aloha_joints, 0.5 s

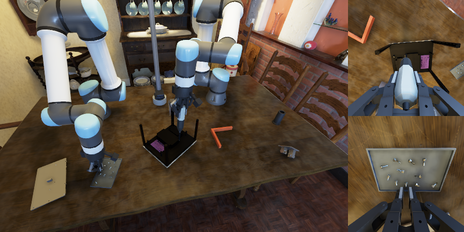R joints -3 13 127 137 100 103, 500 -350 798, -6 -17 -98, 96 -28 -1, 10. L joints 29 2 105 107 88 -121, 424 56 993, -2 -4 -100, 50 -87 3, 32. Camera 957 -89 1446, -74 15 -66, 20 98 0
[0.503, 0.043, 1.826, 1.874, 1.532, -2.116, 0.38, -0.055, 0.220, 2.220, 2.397, 1.740, 1.800, 0.12]

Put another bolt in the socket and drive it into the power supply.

[0.504, 0.047, 1.836, 1.888, 1.532, -2.115, 0.26, -0.056, 0.233, 2.226, 2.419, 1.738, 1.801, 0.11]
